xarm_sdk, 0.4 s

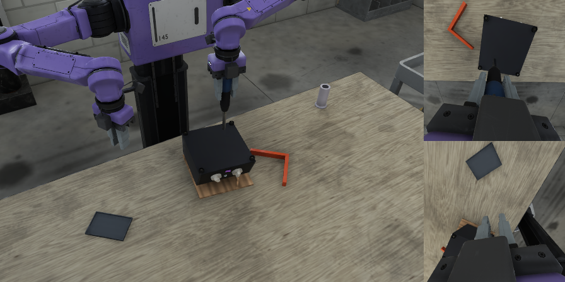R 432 -322 232, 0 1 -100, -86 -52 0, 20. L 436 -1 286, 1 -1 -100, -16 -99 1, 34. Base. Camera 1193 -460 919, -64 35 -68, 48 88 1
right.set_servo_cartesian([432.1, -322.4, 232.2, -179.7, 0.6, -58.9])
right.set_gripper_position(180)
left.set_servo_cartesian([436.4, -0.6, 286.4, 179.7, -0.4, -9.0])
left.set_gripper_position(307)
base.move(0.0, 0.0, 0.0)

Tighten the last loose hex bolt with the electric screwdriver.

right.set_servo_cartesian([431.8, -322.3, 232.1, -179.8, 0.5, -58.9])
left.set_servo_cartesian([395.6, 53.5, 287.5, 180.0, 0.1, -8.9])
left.set_gripper_position(0)
